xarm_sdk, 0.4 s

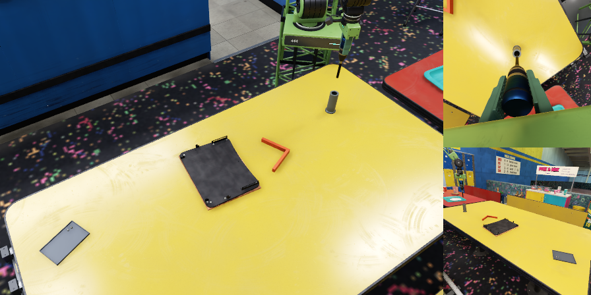R 585 134 1081, 0 0 -100, -97 -23 0, 36. Base. Camera 1991 -70 1971, -66 -15 -73, -19 98 -3
arm.set_servo_cartesian([585.3, 134.0, 1081.0, 179.9, 0.0, -76.8])
arm.set_gripper_position(292)
base.move(0.0, 0.0, 0.0)

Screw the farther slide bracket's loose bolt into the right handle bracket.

arm.set_servo_cartesian([585.9, 133.4, 1081.8, 179.9, 0.0, -76.8])
arm.set_gripper_position(211)
base.move(47.6, -49.8, -6.8)
